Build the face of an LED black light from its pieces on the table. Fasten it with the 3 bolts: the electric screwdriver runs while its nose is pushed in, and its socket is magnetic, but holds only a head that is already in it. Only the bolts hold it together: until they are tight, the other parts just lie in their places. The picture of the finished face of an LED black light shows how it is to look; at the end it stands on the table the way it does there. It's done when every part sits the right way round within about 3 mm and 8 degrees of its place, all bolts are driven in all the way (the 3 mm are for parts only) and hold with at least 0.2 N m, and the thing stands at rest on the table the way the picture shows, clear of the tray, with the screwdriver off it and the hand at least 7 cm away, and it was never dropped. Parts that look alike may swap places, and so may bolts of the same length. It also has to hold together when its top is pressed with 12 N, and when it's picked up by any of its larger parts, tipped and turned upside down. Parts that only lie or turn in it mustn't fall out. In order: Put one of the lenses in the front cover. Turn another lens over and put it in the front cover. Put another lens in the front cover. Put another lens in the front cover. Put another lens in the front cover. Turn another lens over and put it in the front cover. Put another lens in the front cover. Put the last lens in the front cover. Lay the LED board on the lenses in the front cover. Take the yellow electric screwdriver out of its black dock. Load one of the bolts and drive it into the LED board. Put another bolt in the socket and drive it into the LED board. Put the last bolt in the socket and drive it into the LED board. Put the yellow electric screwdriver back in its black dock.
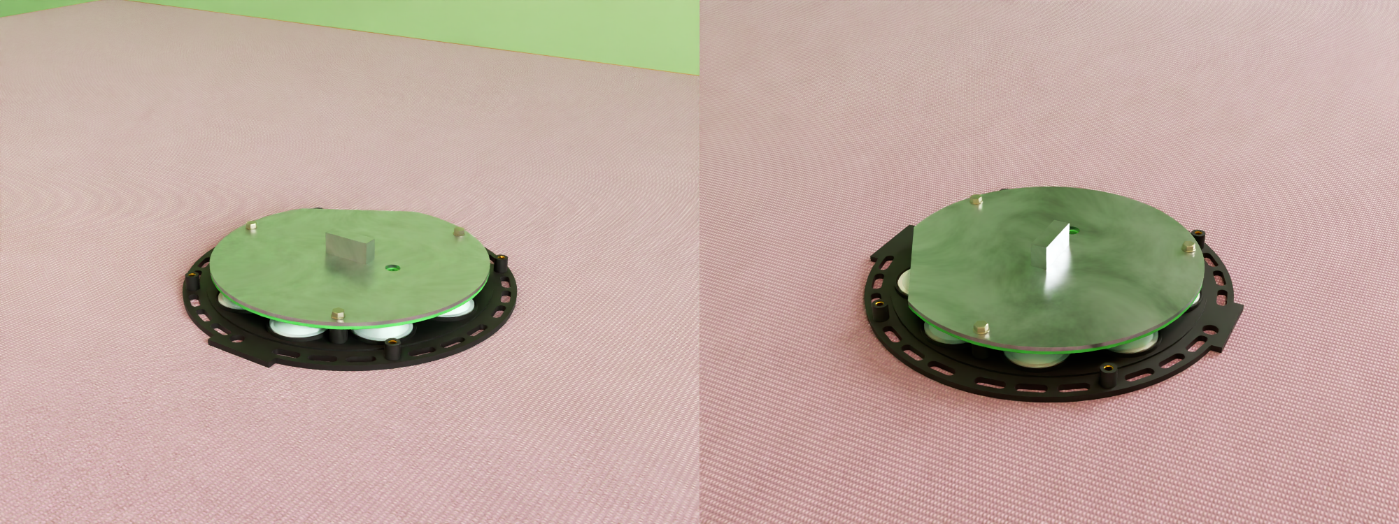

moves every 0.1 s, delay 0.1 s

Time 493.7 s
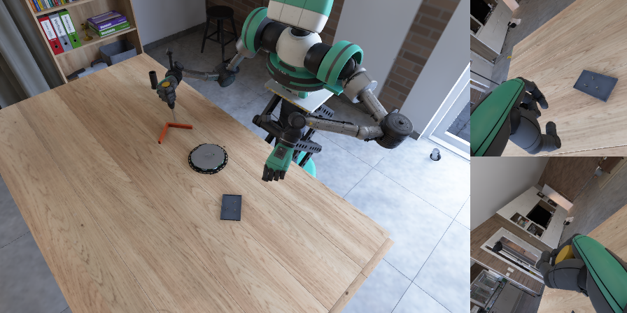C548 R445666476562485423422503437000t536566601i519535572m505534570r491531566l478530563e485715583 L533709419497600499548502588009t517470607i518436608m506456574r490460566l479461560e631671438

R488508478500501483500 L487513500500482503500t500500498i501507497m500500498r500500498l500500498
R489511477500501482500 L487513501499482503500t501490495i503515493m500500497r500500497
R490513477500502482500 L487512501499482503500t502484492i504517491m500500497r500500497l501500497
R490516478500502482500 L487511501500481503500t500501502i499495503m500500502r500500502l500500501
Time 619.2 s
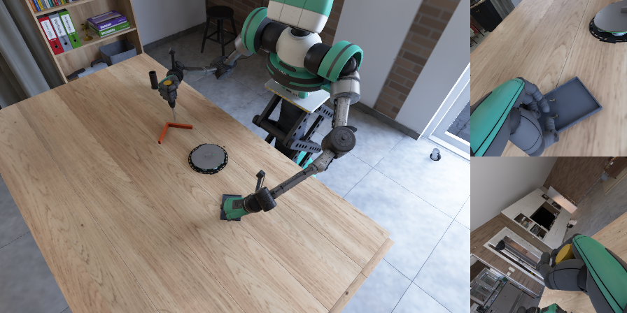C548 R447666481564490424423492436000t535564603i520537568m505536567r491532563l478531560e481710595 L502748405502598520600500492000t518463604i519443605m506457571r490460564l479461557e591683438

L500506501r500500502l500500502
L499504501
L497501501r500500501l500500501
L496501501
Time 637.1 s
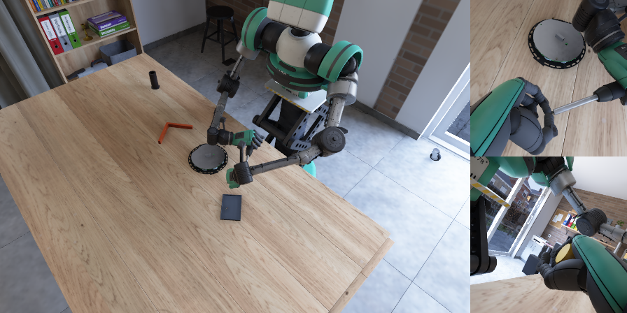C548 R531735483576565503565425486000t535564603i520538568m505536567r491532563l478531560e491715563 L512733438553572545585453475000t519459605i520446607m507455563r490457556l478458551e584685440

L500498501489506504500
L500497502489506504500e508494495
L500497502488507503500
L499497502489506504500
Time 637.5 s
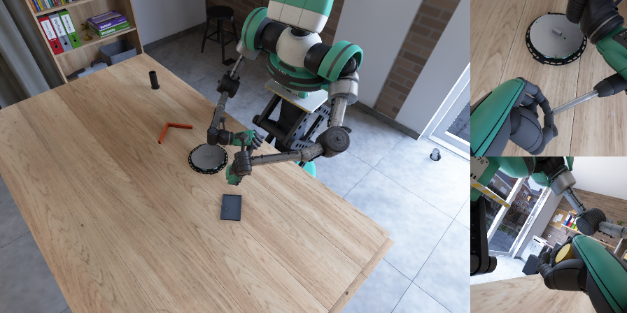C548 R531735483576565503565425486000t535564603i520537568m505536567r491532562l478531560e491715563 L512732438553580529585453475000t519459605i520446607m507455563r490457556l478458551e587684439

L500499501494503507500
L501499500500500511500
L501499500503498513500
Rm500508493 L501499500503498513500
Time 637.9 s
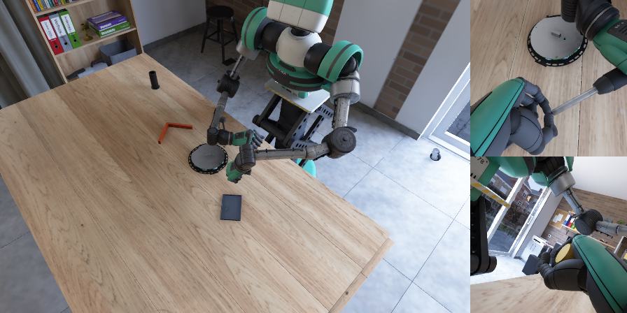C548 R531735483576565503565425486000t535564603i520537568m505536567r491532562l478531560e491715563 L512732438541589522590465476000t519459605i520446607m507455563r490457556l478458551e595684438

Ri500507489 L501499500503499513500
L501500500503498513500
L501500500503498513500
L502500500504498513500
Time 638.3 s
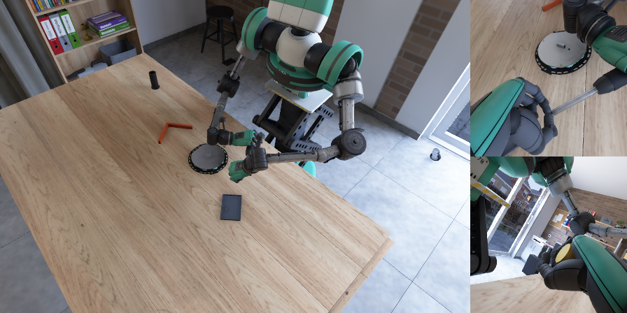C548 R531735483576565503565425486000t535564603i520537568m506536567r491532562l478531560e491715563 L511732438525593526595481477000t519459605i520446607m507455563r490457556l478458551e602686438

L502500500504498513500
L502500501503499512500
L502500501503499512500
L501500500503498513500
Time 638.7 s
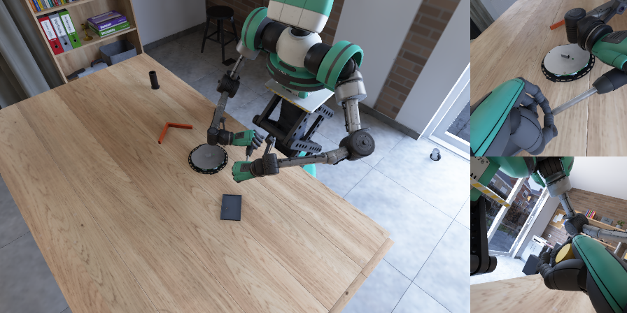C548 R531735484576565503565425486000t535564603i520537568m506536567r491532562l478531560e491715563 L511732439504595531598503479000t519459605i520446607m507455563r490457556l478458551e612689441

L501500500503498513500
L502500500503498513500
L502500500503498513500
L501500501503499513500
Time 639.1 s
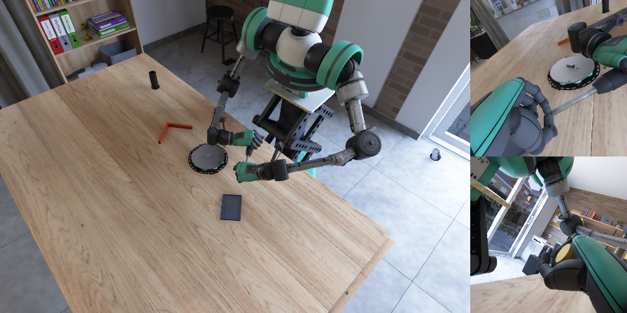C548 R531735483576565503565425486000t535564603i520537568m506536567r491532562l478531560e491715563 L511732438484592535596523482000t519459605i520446607m507455563r490457556l478458551e619692444

L501500501503499513500
L501501500503498513500
L501501500503498512500
Ri501507489 L501501501503499511500e507508508
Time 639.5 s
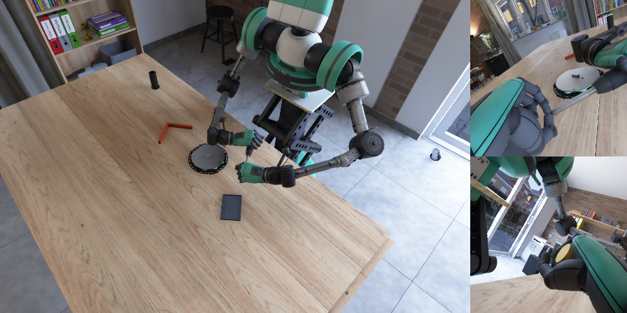C548 R531735483576565503565425486000t535564603i520537568m506536567r491532562l478531560e491715563 L510732439466586538590542485000t519459605i520446607m507455563r490457556l478458551e623696448

L500500501502499507500
Lt501495498
L500500501500500501500
hold
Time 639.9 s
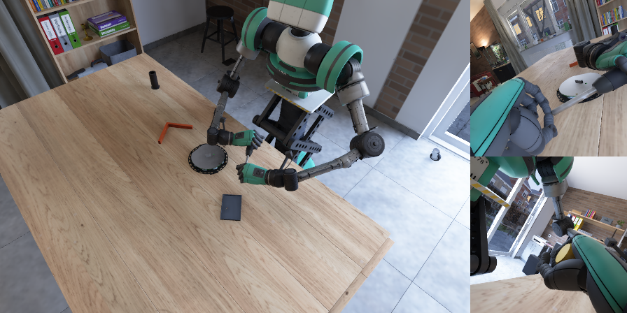C548 R531735483576565503565425486000t535564603i520538568m506536567r491532562l478531560e491715563 L510732439460583539587548487000t519459605i520446607m507455563r490457556l478458551e625697449

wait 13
Ri500507490
Rm499508493
Lt501496498
L500499500t501497499i500504498
L500500499t501498499i500503498
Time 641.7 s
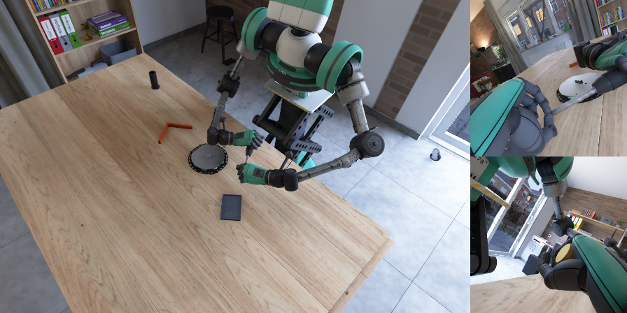C548 R531735484576565503565425486000t535564603i520538568m505536568r491532563l478531560e491715563 L510732439460583539587548487000t519459606i520446607m507455563r490457556l478458551e625697449

L500500498t501499499i500502499
L500500497m500500501r500500501l500500501
L499500495t500499499i500501499m500501502r500500502l500500502
Rm500508493 L499501494r500501502l500501502
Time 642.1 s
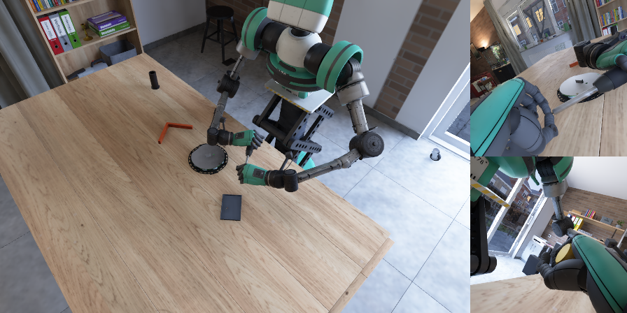C548 R531735483576565503565425486000t535564603i520538568m505536568r491532563l478531560e491715563 L510732437460583539587548487000t520459605i519446607m507455564r490457557l478458552e624697449

L500501494i500502499m500501502r500501502
L500501496t498499500i500501500m500500502l501501501
L500500498m500500502r500500501l501500501
Lr500500501
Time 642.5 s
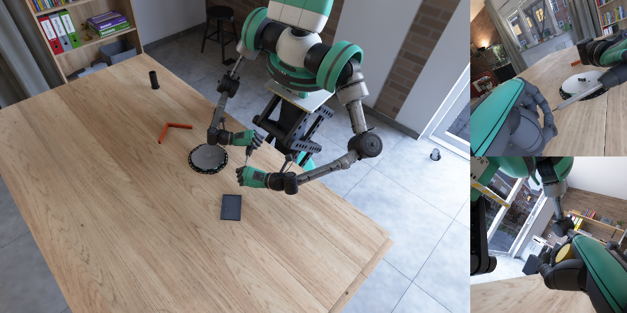C548 R531735483576565503565425486000t535564603i520538568m505536568r491532563l478531560e491715563 L510733436460583539587548487000t518459605i519447607m507456566r490458559l479460553e623698449

Rl501511489 L500499501i500501500m500500501l500500501
Ri501506489 Lr500500501
hold
hold
hold
Rm500508492 Lm500500501
hold
Rr499512492
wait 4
Rr498512492
hold
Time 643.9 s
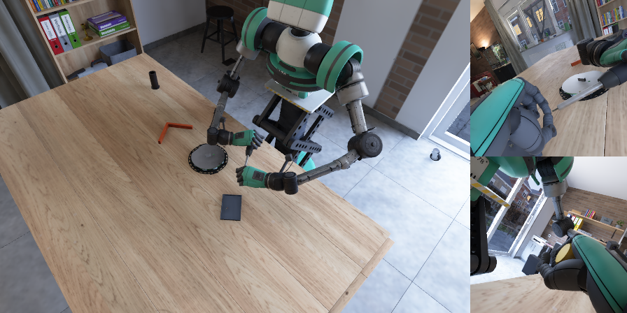C548 R531735483576565503565425486000t535564603i520538568m506536567r491532562l478531560e491715563 L510733436460583539587548487000t518459605i519447607m507456568r490458560l478460554e623698449

hold
Rl501510488
hold
hold
Rr498512493
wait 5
Rm500508493
Ri500506489
hold
hold
hold
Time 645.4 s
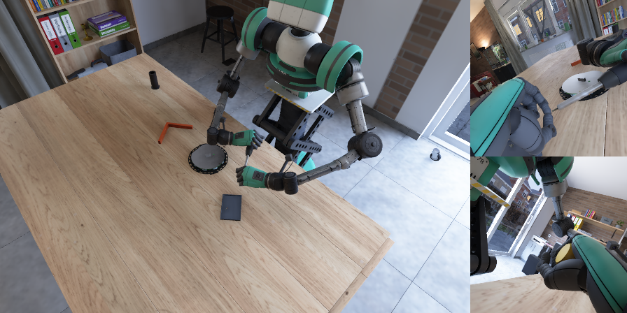C548 R531735483576565503565425486000t535564603i520538568m505536567r491532562l478531560e491715563 L510733436460583539587548487000t518459605i519447607m507456568r490458560l478460554e623698449

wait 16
Rm499508493
hold
hold
hold
hold
hold
hold
hold
Rl502511489
Rm500508492
hold
hold
hold
hold
hold
Rr499512493l501510489
hold
hold
Rm500508493
hold
hold
Rr498512493
hold
Ri501506488
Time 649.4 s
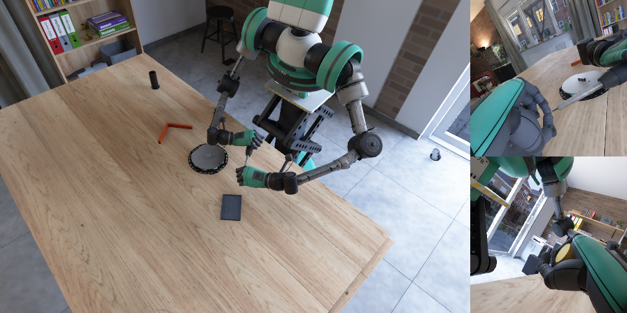C548 R531735483576565503565425486000t535564603i520538568m506536567r491532563l478531560e491715563 L510733436460583539587548487000t518459605i519447607m507456568r490458560l478460554e623698449

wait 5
R500499502 Lt501497499i501503499r500500501l500500501
R502497509 Lt502490495i502509495
R503495516500500500500 Lt502483489i503515490m500500499r500500499l500500499
R502492515502502498500 Lt503481486i504517487m500500497r500500497l500499498
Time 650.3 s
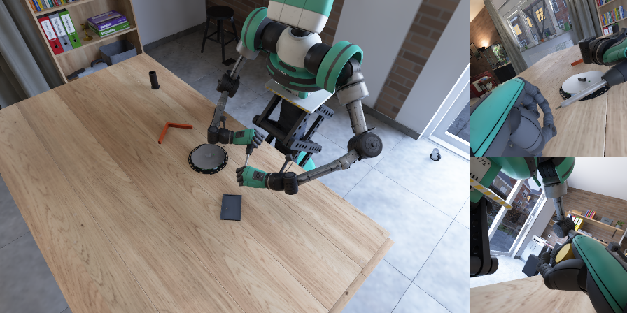C548 R532734487576565503565425486000t535564603i520538568m506536567r491532563l478531560e491716567 L510733436460583539587548487000t518458606i519448607m507456568r490458561l478460555e623698449

R499487509505504495500 Lt503481486
R496482503507507492500 Lt503480486i504518487m500500497r500499497l501499498
R494478498509509490500l500510489 Lm500499498l500499498
R491476496510510489500i500506489 Lt503480485m500499498
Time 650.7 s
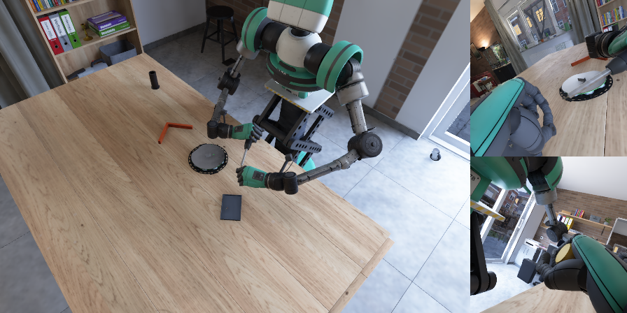C548 R531726489583556502554421471000t535564603i520538568m506536567r491532563l478531560e491718573 L510733436460583539587548487000t518457606i519448607m507456564r490458557l478458552e623698449

R490476495510510489500 Li504519486r499499499l500500499
R488476493510510489500 Lt503481485i504518486
R486475491509510489500 Lt503481486i504517487
R484476490509510489500m500508492l501510489 L498500498501499499500t502488491i503511492m500501503r500501502l500501501
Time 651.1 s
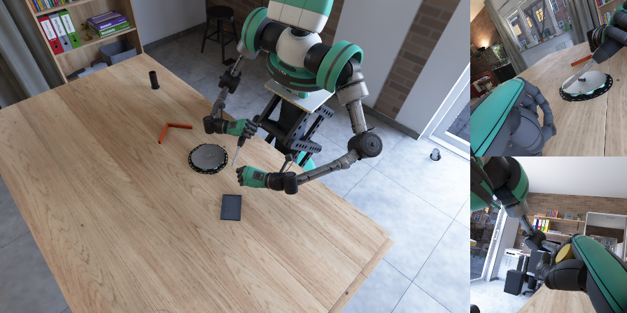C548 R527717486590543497537419454000t535564603i520538568m506536567r491532563l477532560e492718576 L510733436460583539587548487000t518457607i519449608m507455563r490457556l478458551e623698449

R484477490510510489500 L493500497501498497500t500500497i500500497m500502507r500502506l501502506
R482478489510510489500e497499506 L487500500502495495500t500509501i499492500m500502508
R481478489510510489500 L482500505504493493500i499491501m499500508
R480479488510510489500 L477500507505491490500t500507501r500500502
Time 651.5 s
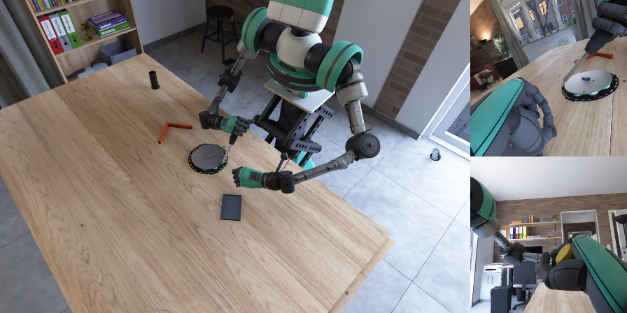C548 R519707481595528489516424437000t535564603i520538568m506536567r491532563l477532560e492719578 L506733435463584539590543493000t518461606i519444607m507458570r490459562l479460556e620697448

R479479488509510489500l502510488 L474500508505489489500m500500502r500500502l500500502
R477480488509510489500 L474500509505488489500m500500501
R476481487510510489500 L475500509505489488500r500500502l500500502
R475482488510510489500 L475500510505489488500
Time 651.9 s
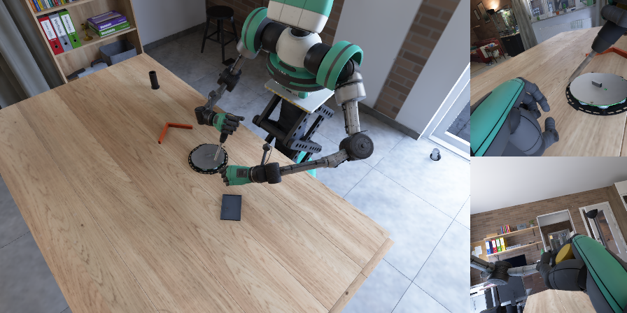C548 R508696474596512477490435424000t535564603i520538568m506536567r491532562l478531559e490718580 L494734439472586542596525512003t518466606i518440608m506457574r490459564l478460558e611695444

R474483489510510490500e491495506 L474501512505489489500
R472484489510510490500 L472501516505490490500r500501501l500501501
R471486489510510489500 L469501521504491491500
R470488488510510489500 L468502527503493493500
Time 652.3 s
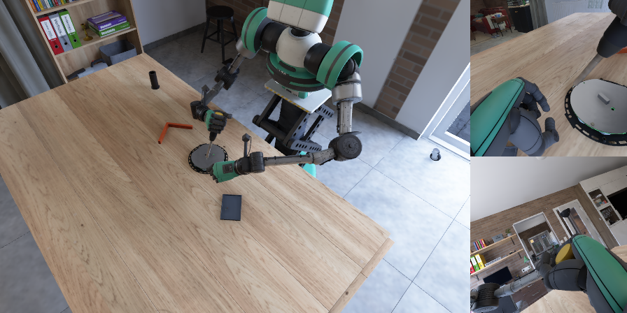C548 R496689468593501464469451418000t535564603i520538568m506536567r491532562l478531559e487716582 L481735446479587545596509528003t518466606i518439608m506457574r490460566l478461560e598695443

R469490488510510490500r498512492 L469502531502494495500e469501506
R468491489511510490500 L472506529502495496500
R468493490511511489500m499508493 L477510524501496496500
R469497489510511489500l501510489 L485516517
